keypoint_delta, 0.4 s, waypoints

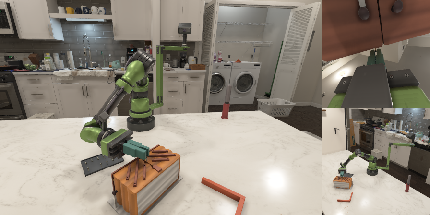R -50 271 383, 88 5 -46, 47 -1 88, 6. Camera 417, 0 33 94, 100 0 0

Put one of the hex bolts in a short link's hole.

R496508492503500505497500495
